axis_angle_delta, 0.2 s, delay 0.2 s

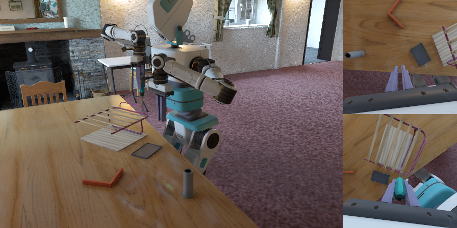R 283 -23 1062, 0 0 -100, -85 -53 0, 28. L 371 290 989, 0 0 -100, 0 -100 0, 12. Base. Camera 1086 1335 1477, -56 -76 -35, -80 60 -2

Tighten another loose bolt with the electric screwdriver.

right position: 4.2 1.3 -0.6; rotation: -0.04 -0.10 -0.99 2.0; gripper: 0.0
left position: 0.0 0.0 0.0
base: 0.0 0.0 0.0
